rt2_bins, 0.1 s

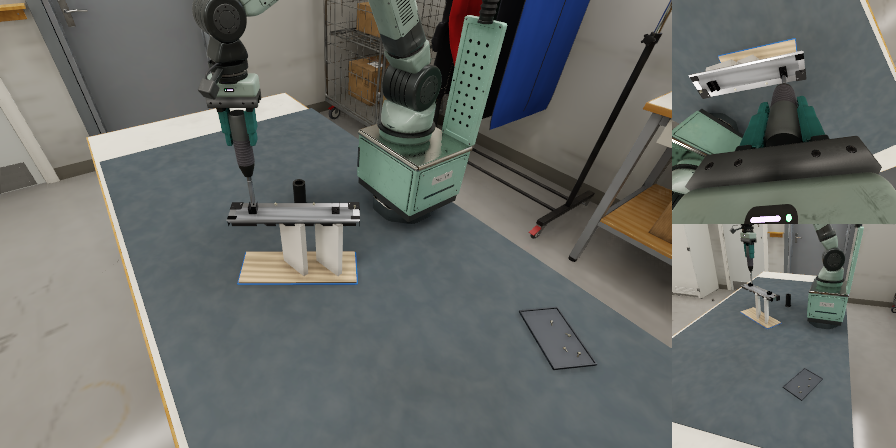R 486 -9 1130, 0 0 -100, 84 -55 0, 37. Camera 703 676 1482, -42 -64 -65, -84 55 0

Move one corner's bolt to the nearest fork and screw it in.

0 128 128 127 128 128 128 253
